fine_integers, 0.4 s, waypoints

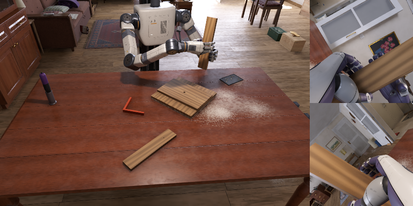R 569 146 340, -43 90 -8, 90 44 4, 77, tips 15 1 125, 21 93 126, 4 92 125, -12 92 121, -26 85 110. L 569 154 272, 43 -87 25, -89 -45 -6, 55, tips 15 -13 124, 21 -83 125, 4 -83 126, -13 -83 121, -28 -79 109. Base. Camera 1645 -553 856, -74 26 -62, 33 95 0
56924,14572,34019,-8907,-14805,-8694,7656,1514,73,12456,2076,9285,12558,425,9174,12534,-1236,9169,12131,-2638,8458,11041,56863,15414,27223,12900,-8580,17295,5523,1521,-1282,12434,2060,-8293,12542,381,-8318,12558,-1276,-8328,12144,-2767,-7933,10870,0,0,0

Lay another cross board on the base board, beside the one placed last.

56901,14539,34041,-8909,-14807,-8695,6343,1514,720,12457,2072,8601,12558,417,8332,12535,-1234,8248,12130,-2709,8572,10923,56873,15426,27289,12899,-8580,17301,4075,1721,-4785,11536,1999,-6326,12253,380,-7223,12415,-1215,-7839,12129,-2776,-7935,10868,0,0,0
